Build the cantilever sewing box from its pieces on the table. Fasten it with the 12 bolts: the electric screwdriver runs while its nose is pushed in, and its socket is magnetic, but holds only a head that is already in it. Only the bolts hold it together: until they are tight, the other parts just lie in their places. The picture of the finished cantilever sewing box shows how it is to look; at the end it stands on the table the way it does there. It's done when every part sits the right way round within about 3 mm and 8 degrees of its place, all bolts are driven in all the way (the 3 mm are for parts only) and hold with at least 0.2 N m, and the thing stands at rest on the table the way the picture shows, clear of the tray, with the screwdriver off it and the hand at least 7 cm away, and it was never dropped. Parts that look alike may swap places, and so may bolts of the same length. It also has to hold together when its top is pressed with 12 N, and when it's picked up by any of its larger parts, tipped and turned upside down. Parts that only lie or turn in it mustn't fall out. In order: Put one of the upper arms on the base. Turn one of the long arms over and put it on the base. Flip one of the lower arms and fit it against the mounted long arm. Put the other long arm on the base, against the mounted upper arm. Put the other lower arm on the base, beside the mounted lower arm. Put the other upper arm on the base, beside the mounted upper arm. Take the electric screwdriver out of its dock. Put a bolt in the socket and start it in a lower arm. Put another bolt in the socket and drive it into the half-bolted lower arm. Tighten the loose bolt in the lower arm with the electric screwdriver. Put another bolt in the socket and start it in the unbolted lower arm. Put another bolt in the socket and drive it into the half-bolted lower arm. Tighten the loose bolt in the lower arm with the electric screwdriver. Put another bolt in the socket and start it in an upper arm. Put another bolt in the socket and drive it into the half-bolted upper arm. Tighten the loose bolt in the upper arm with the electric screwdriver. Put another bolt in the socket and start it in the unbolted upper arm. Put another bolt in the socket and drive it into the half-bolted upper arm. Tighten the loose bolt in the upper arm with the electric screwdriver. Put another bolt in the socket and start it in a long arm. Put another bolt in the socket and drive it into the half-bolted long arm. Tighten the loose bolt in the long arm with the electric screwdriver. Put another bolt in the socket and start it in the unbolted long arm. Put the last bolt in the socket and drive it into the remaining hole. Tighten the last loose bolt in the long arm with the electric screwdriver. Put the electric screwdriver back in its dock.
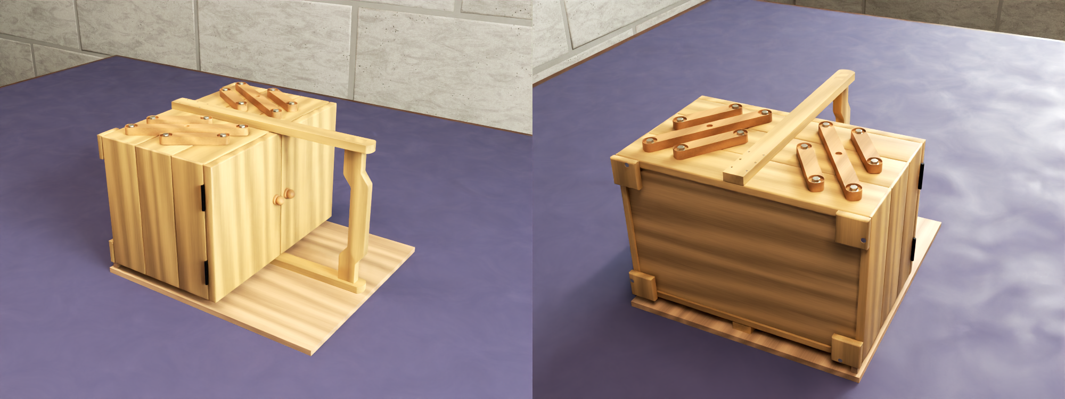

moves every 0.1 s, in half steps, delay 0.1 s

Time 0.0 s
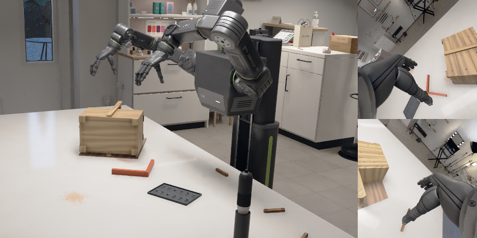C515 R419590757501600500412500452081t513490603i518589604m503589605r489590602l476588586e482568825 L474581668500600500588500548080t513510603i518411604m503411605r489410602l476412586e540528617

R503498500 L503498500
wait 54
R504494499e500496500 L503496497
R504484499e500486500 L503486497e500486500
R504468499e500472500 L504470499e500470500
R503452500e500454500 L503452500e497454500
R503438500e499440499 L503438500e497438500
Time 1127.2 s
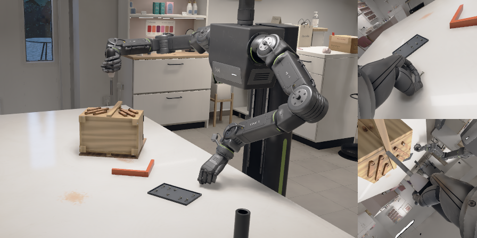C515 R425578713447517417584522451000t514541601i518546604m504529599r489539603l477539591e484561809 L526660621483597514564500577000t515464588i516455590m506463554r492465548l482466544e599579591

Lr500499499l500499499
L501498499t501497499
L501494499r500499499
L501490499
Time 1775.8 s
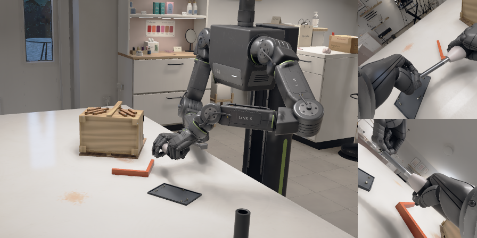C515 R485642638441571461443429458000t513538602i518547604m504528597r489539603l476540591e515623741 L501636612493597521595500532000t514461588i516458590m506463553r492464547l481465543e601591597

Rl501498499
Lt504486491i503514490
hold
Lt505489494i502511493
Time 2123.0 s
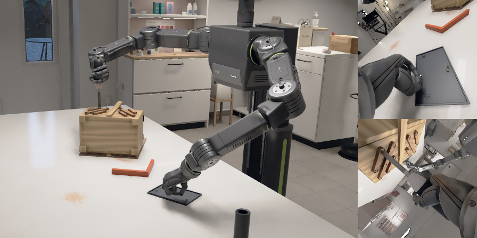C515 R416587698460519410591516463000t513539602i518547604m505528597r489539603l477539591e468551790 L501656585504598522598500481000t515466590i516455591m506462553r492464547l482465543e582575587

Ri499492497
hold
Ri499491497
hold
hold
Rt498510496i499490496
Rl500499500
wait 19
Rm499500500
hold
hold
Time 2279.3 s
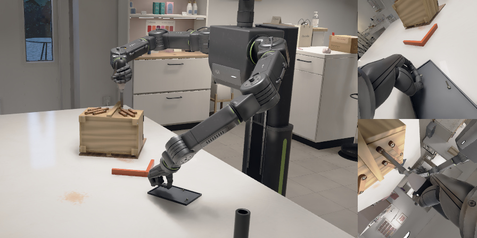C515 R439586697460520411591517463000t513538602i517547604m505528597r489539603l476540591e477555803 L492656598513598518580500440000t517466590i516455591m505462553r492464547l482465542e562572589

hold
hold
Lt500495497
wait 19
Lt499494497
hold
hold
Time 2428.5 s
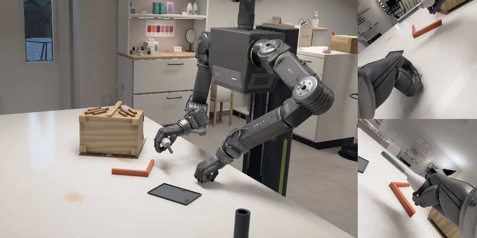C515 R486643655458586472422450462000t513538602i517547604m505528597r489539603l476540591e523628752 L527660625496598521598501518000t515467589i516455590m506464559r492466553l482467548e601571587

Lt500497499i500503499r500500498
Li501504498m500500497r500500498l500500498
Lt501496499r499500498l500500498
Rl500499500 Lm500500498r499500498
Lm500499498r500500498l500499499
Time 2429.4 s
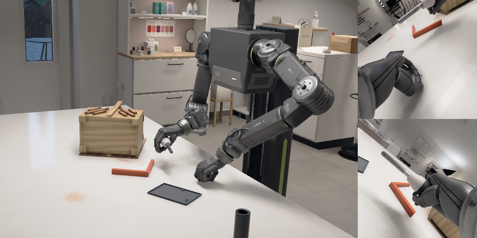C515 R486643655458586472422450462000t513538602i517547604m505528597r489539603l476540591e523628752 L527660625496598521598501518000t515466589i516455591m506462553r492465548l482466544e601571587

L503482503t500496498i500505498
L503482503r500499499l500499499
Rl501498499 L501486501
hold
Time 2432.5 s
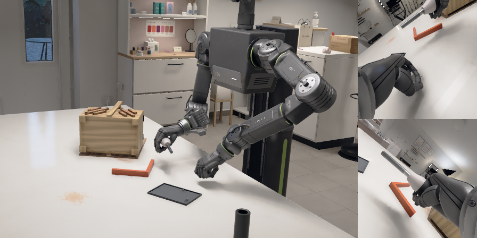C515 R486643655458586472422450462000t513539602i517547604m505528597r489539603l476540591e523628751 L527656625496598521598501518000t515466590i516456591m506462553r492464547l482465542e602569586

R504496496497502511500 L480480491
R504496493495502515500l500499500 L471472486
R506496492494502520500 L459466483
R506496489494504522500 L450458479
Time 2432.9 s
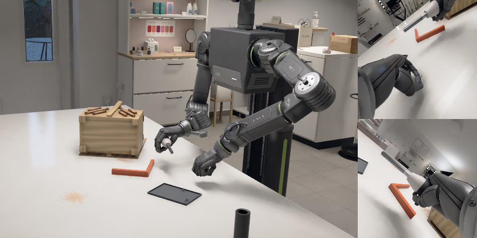C515 R487643654452583471425444464000t513539602i517547604m505528597r489539603l476540591e524628751 L523653623496598521598500518000t515466590i516456591m506462553r492464547l482465542e601567586

R509496486494504522500 L443454474
R509496483495504521500 L440450471
R510496479495502518500 L440448471
R509496478497502514500 L441448473
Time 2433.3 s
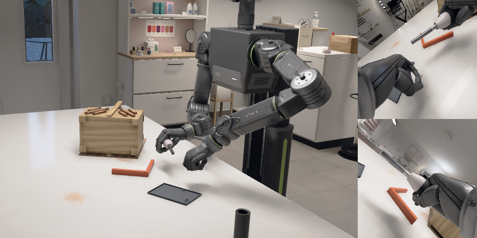C515 R487642651441575470433434467000t513539602i517547604m505528597r489539603l476540591e525628748 L514646618496598521598500518000t515466590i516456591m506462553r492464547l482465542e596565584

R508496476497500511500 L446450474
R506496478 L452458479e469476493
R506498480 L459464483
R505496485 L469472488
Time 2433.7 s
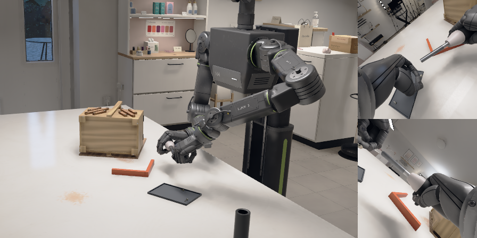C515 R488642647436571469437429469000t513539602i517547604m505528597r489539603l476540591e525628744 L505639614496598521598500518000t515466590i516456591m506462553r492464547l482465542e592561583

R503498489 L479480492
L487488495
hold
hold
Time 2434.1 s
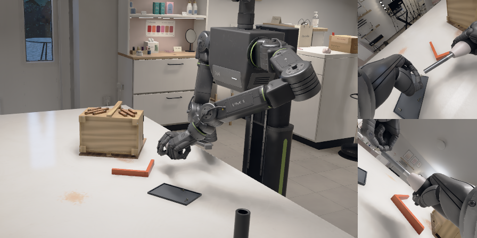C515 R488642644436571469437429469000t513539602i517547604m505528597r489539603l476540591e525627742 L502636612496598521598500518000t515466590i516456591m506462553r492464547l482465542e590560583

hold
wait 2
Lt501494497i501506496l500500501
Lt502488493i503511492m500501501r500500501l500501501
Lt503484490i504515489
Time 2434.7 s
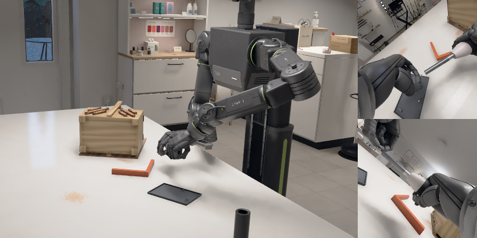C515 R488642644436571469437429468000t513539602i517547604m505528597r489539603l476540591e525627742 L501636612496598521598500518000t515466590i516456591m506462553r492464547l482465543e590560583

Lt503484489i504515488
Lt503483489i504516488
Lm500499499r500500499l500499500
hold
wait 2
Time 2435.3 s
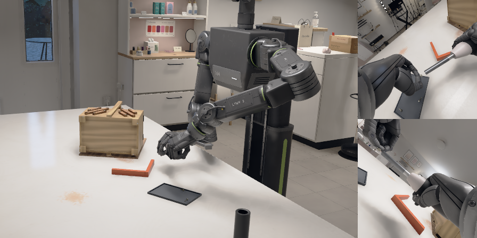C515 R488642644436571469437429468000t513539602i517547604m505528597r489539603l476540591e525627742 L501636612496598521598500518000t515466590i516455591m506462552r492464547l481465543e590560583

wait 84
Rt499511496
hold
hold
hold
hold
hold
hold
hold
Rt498512495
hold
hold
hold
Rt498511496
hold
hold
hold
hold
hold
hold
hold
hold
hold
hold
hold
hold
hold
Rt498512495
hold
hold
hold
hold
hold
hold
hold
hold
hold
hold
hold
hold
hold
hold
hold
hold
hold
hold
hold
R503496500
R504496496
R506498495
R504498493
hold
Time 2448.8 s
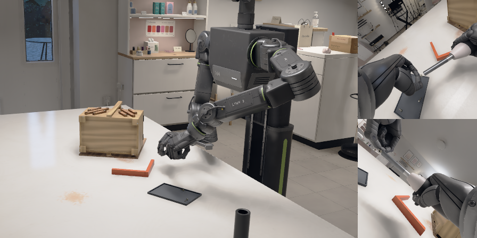C515 R489642643436571469437429469000t513539602i517547604m505528597r489539603l476540591e526627741 L501636612496598521598500518000t515466590i516455591m506462552r492464547l481465543e590560583

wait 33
R501496501
R501496499
R503496497
R504498496
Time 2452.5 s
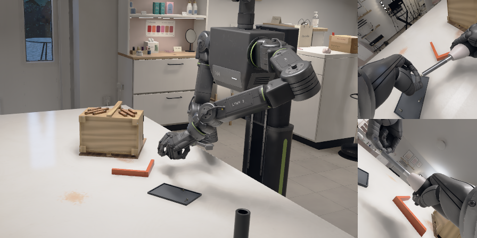C515 R489642642436571469437429468000t513539602i517547604m505528597r489539603l476540591e526627740 L501636612496598521598500518000t515466590i516455591m506462552r492464547l481465543e590560583

R504498496
R503496494
R503496494
R502496493
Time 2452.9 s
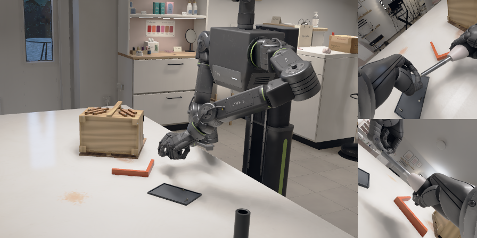C515 R489642642437571469437429469000t513539602i517547604m505528597r489539603l476540591e526627739 L501636612496598521598500518000t515466590i516455592m506462552r492464547l481465543e590560583

R502496493
R503496492
hold
hold
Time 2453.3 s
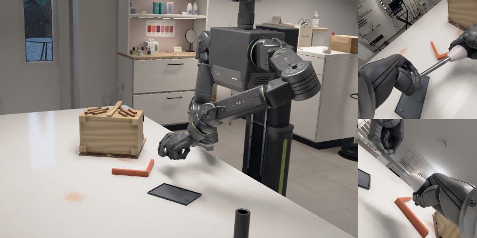C515 R489642640437571468437429469000t513539602i517547604m505528597r489539603l476540591e526627738 L501636611496598521598500518000t514466590i516455592m506462552r492464547l481465543e590560583

hold
R501498501
hold
R501498504
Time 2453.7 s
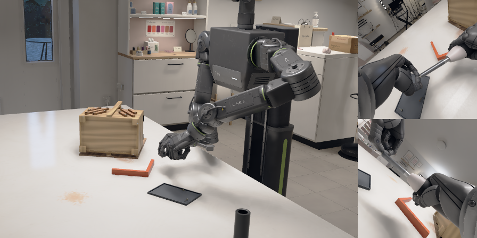C515 R489642640437571468437429469000t513539602i516547604m505528597r489539603l476540591e526627738 L501636611496598521598500518000t514466590i516455592m506462552r492464547l481465543e590560583

hold
R500496503
hold
hold
hold
hold
hold
hold
hold
hold
hold
hold
hold
hold
hold
Rt499511496
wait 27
Lt505484488
hold
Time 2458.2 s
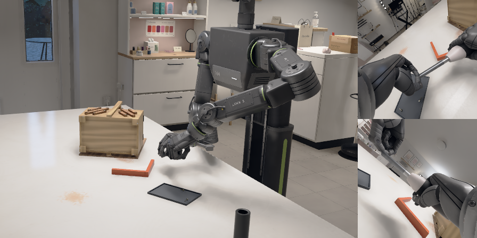C515 R489642641437571468437429469000t513538602i517547604m505528597r489539603l476540591e526627738 L501636612496598521598500518000t514466590i516455592m506462552r492464547l481465543e590560583

hold
hold
hold
Rt498512495
hold
hold
hold
Rt498511496
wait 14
Lt503489493i502510493
Lt500498499i500502499
Lt500501500i500499500
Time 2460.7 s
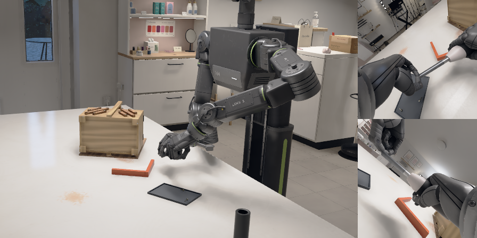C515 R489642641437571468437429469000t513538602i517547604m505528597r489539603l476540591e526627738 L501636612496598521598500518000t515466590i516455592m506462552r492464547l481465543e590560583

Lt500502500i500498500
Lt500503500i500498500
Lt500503500i499497500
Lt500504500i499495500
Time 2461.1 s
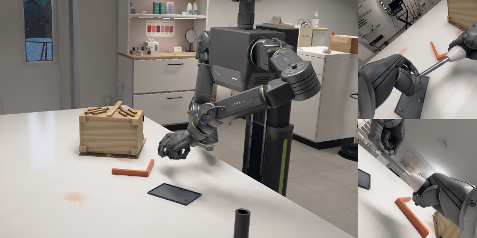C515 R489642641437571468437429469000t513538602i517547604m505528597r489539603l476540591e526627738 L501636612496598521598500518000t514468590i516454592m506462552r492464547l481465543e590560583

Lt500502500
Li499496500m500500501r500501501l500500501
Lt500501500i500499500m500501505r500502503
Lr500501505l500501503
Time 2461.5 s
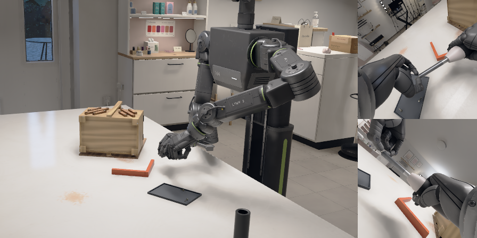C515 R489642640437571469437429468000t513538602i517547604m505528597r489539603l476540591e526627738 L501636612496598521598500518003t514471590i515448592m506462553r492465547l481465544e590560583

Lm500500505r500501504l501502505
Lm499500505
Lt500501500r500500504l501501503
hold
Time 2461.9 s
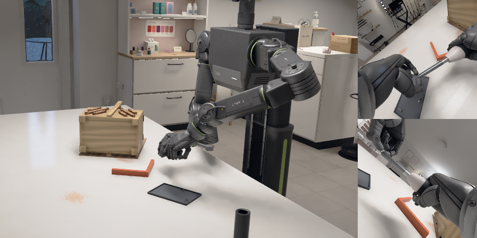C515 R489642640436571469437429468000t513538602i517547604m505528597r489539603l476540591e526627738 L501636612496598521598500518003t514471590i515449592m505463560r492466552l482467548e590560583

Lm500500501r500500502l500500501
Lm500500501r500500501
hold
Lm500500501
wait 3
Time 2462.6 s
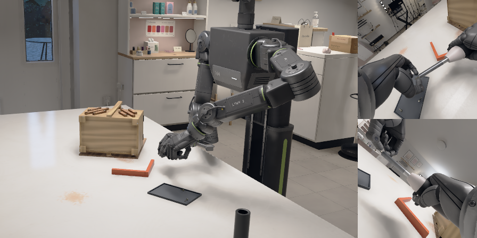C515 R489642640436571469437429468000t513538602i517547604m505528597r489539603l476540591e526627738 L501636612496598521598500518003t514472590i515449592m505463562r492466555l482467550e590560583

hold
hold
hold
hold
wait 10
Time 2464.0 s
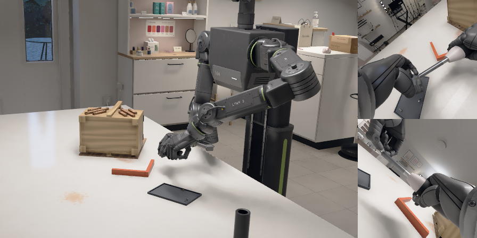C515 R489642640436571469437429468000t513539602i517547604m505528597r489539603l476540591e526627738 L501636612496598521598500518003t514472590i515449592m505463562r492466555l482467550e590560583

hold
Rt499512495
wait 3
Rm500498498
hold
R501498504t498511496 L501494501
Rm500499499 L501488499
R500498508 L504484493499500501500
R500496511 L507482485498500507500
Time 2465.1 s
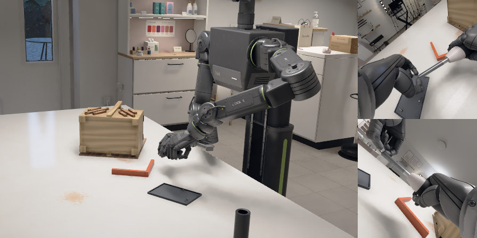C515 R489642641437571469437429468000t513538602i517547604m504528596r489539603l476540591e526627738 L501635612496598521598501518003t514472590i515449592m505463562r492466555l482467550e590559583

R500496517 L509488475498500513500
R499496520m500499500 L511496468497500523500
R499496520 L512508458495502530500
R498494521501500501500l500498500 L515520452493506537500
